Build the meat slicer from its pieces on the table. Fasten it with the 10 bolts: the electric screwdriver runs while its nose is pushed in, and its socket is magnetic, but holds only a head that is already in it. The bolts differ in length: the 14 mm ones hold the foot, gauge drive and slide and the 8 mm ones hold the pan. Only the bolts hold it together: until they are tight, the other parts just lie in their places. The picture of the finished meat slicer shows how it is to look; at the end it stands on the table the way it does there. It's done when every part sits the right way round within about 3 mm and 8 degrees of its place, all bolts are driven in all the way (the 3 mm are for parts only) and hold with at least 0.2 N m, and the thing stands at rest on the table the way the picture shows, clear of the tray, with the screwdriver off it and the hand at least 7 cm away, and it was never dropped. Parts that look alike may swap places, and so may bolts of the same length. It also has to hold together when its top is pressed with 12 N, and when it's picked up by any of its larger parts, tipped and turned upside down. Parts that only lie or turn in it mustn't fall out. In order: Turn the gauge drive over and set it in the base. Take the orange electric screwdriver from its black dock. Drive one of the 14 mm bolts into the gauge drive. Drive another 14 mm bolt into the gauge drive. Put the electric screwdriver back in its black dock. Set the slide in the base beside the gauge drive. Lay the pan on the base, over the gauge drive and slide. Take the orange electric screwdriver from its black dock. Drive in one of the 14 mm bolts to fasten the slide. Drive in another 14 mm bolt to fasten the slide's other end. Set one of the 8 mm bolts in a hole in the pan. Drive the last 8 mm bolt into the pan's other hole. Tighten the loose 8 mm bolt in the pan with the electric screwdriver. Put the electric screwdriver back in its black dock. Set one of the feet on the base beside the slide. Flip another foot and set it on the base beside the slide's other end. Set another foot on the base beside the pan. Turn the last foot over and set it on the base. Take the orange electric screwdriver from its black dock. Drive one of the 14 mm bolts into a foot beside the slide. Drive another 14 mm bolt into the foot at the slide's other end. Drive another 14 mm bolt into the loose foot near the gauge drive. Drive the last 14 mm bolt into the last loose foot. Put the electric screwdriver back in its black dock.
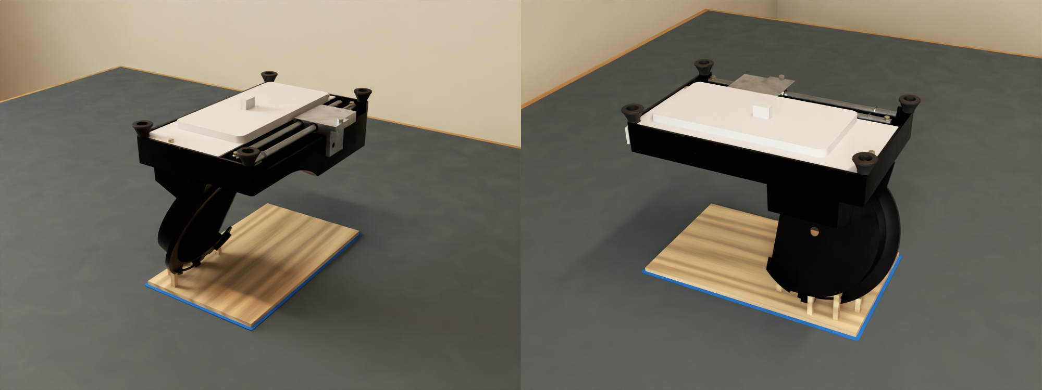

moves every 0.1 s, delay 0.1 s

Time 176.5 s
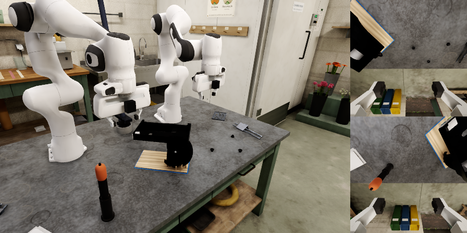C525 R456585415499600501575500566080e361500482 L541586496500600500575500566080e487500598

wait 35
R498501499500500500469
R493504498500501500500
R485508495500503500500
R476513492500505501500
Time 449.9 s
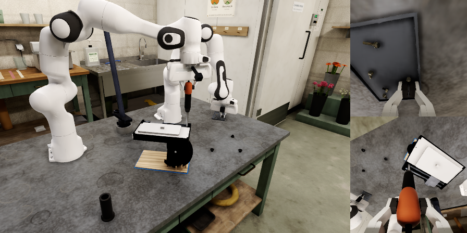C525 R514571476501600500407500463034e394508478 L591663609496600495590501455002e541515606

R500503500
R499502500500501500500
R499500500
R499499500
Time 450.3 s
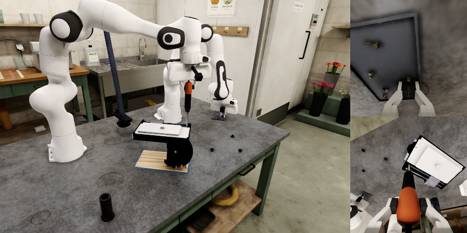C525 R514570476501600500407501463034e394508478 L591663609496600495590501455002e541515606

R500499500
hold
hold
hold
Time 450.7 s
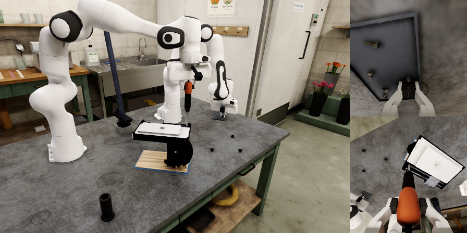C525 R514570476501600500407501463034e394508478 L591664609496600495590501455002e541515606

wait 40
R500497499 L500497500
R500494499 L500494500
R501487500 L499488499501499501500
R503481502 L498485497501497502500
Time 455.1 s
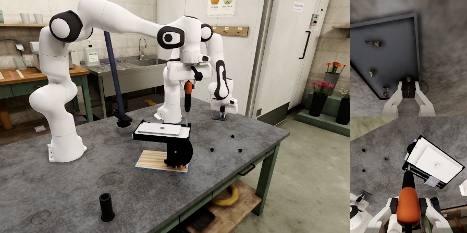C525 R514569475501600500407500463034e394508478 L591662609496600495590501456002e538513605

R508483509e507504506 L496484491503493505500
R514489517 L493486486504488510500
R520498526 L491489480506484513500
R525506531501500500500 L489492477507481515500
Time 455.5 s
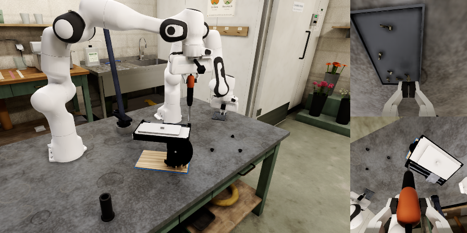C525 R518563480500600500407500464034e400511480 L588656605487599499594512469002e532509599

R528512536 L487493473507480517500
R529513538 L486493472507480517500
R527514540 L486493471507480517500
R524517540 L487494472507480517500
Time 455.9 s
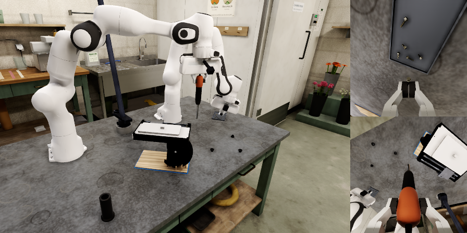C525 R531568495500600501407500464034e413521484 L582653594465594503594535500002e532509594

R520518538 L488493473506480517500
R515517536499500500500 L487492474506480516500
R509512528 L487491473507480516500
R505507519 L486490472507479517500
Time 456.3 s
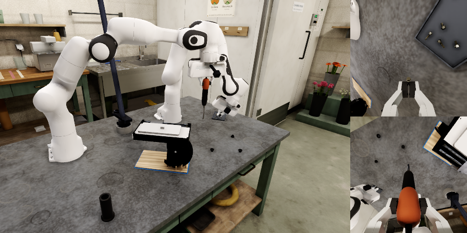C525 R539575510500600500407500464034e422531489 L576650583444583500579553532002e534511590

R503502508 L487492472507479518500
R501500503 L488494472506479517500
L489494471506479517500
L489493471506479516500
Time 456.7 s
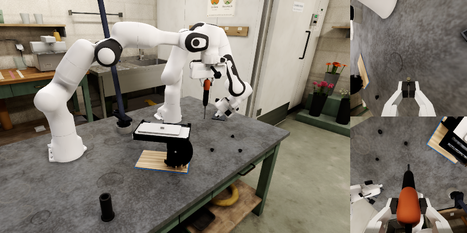C525 R540577513500600499407500464034e423533490 L570646572428568489550563559002e538513588

L489493471506479516500
L489494471506479516500
L489494471507479517500
L489494470507479517500
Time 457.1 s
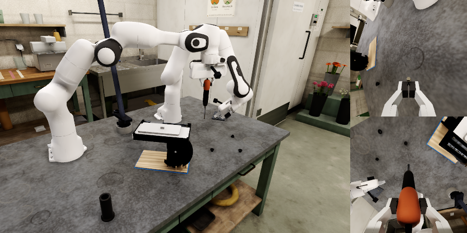C525 R540577513500600500407500464034e423533490 L565644560420553473515562577002e541516586

L489494470506478517500
L489494472506478517500
L489494473506478516500
L490494473507479516500
